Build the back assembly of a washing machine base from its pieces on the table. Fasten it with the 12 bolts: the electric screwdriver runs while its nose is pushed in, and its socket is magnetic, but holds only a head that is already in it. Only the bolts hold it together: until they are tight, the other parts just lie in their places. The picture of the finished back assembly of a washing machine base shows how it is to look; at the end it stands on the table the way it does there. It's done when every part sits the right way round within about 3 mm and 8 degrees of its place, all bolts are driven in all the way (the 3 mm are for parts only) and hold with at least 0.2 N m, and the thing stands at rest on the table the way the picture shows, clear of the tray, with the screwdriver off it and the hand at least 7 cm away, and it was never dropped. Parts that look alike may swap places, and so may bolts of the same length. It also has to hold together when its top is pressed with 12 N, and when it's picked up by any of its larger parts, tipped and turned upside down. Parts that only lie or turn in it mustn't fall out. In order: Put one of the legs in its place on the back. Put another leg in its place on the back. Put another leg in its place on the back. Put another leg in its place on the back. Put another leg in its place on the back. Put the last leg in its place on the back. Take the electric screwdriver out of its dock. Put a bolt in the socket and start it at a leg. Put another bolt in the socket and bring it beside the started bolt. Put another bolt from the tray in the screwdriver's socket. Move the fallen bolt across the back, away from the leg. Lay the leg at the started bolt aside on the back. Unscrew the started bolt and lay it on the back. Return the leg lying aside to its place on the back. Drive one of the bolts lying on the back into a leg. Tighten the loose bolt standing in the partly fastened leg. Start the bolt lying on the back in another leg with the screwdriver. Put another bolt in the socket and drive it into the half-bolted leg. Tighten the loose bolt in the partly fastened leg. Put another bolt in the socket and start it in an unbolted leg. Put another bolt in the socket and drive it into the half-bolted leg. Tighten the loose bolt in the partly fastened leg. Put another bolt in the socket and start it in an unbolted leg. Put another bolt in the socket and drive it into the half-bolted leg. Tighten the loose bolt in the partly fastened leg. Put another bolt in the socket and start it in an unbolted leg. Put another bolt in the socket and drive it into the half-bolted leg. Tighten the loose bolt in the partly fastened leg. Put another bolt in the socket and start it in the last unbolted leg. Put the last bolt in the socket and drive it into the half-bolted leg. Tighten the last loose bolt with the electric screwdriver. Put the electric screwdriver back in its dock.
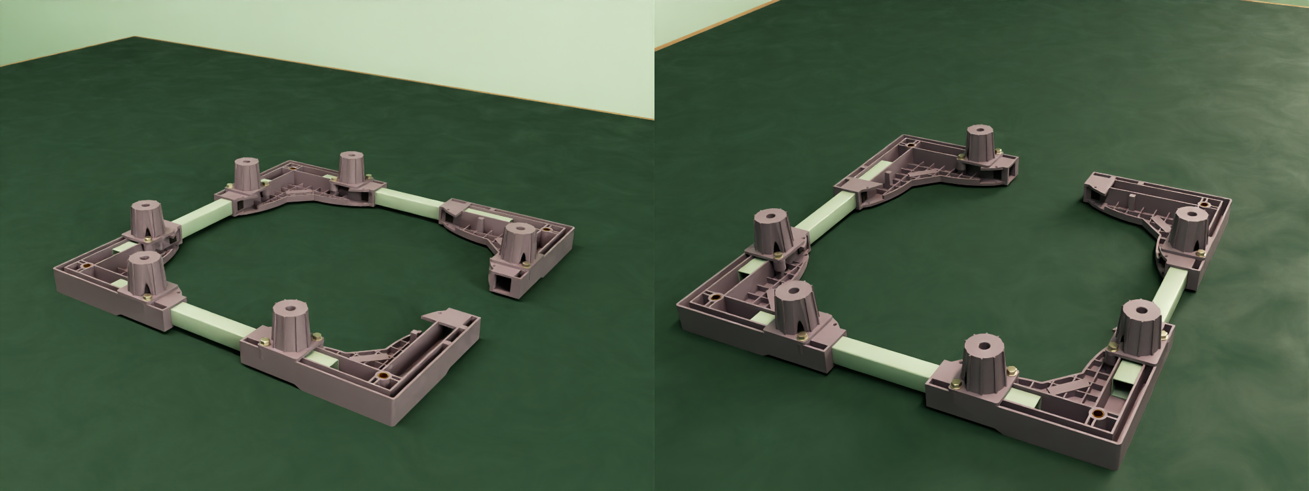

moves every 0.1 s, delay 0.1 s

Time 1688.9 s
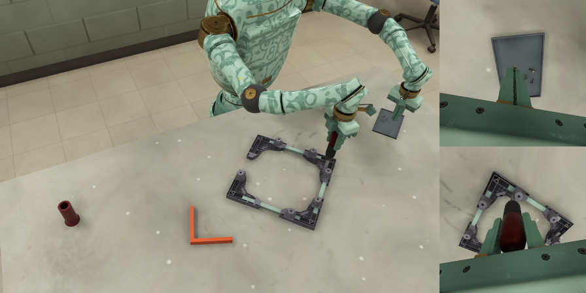C548 R590727459499600500536500407031e525695480 L669755518500600500433500574001e653691588

hold
hold
hold
hold
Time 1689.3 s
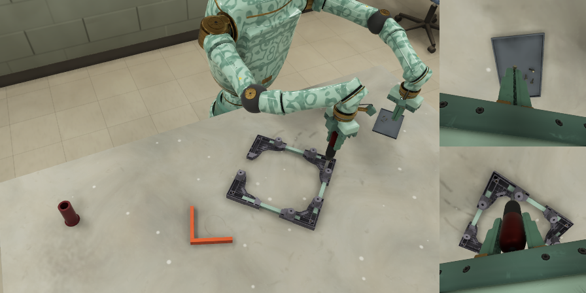C548 R590727459499600500536500407031e525695480 L669755518500600500433500574001e653691588

hold
hold
hold
hold
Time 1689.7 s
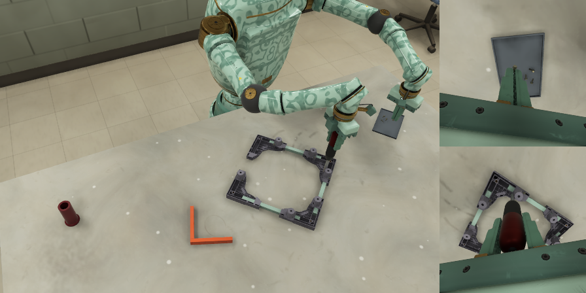C548 R590727459499600500536500407031e525695480 L669755518500600500433500574001e653691588

hold
hold
hold
hold
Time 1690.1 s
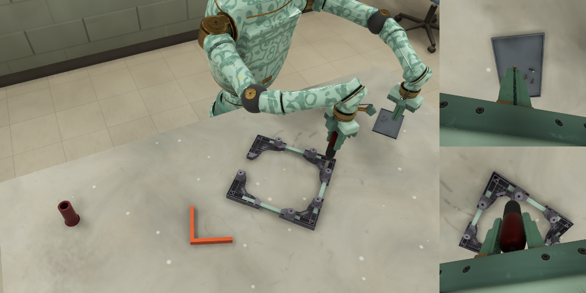C548 R590727459499600500536500407031e525695480 L669755518500600500433500574001e653691588

hold
hold
hold
hold
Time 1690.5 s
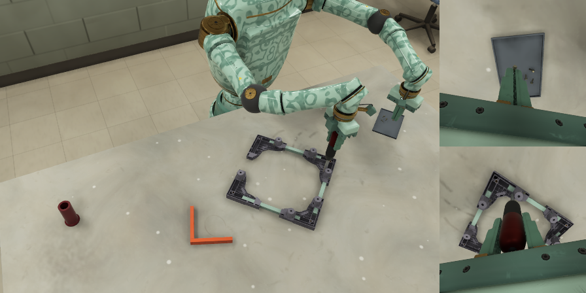C548 R590727459499600500536500407031e525695480 L669755518500600500433500574001e653691588

R500500500
R499499502498500500500
R497501506495500498500
R495502510492500497500
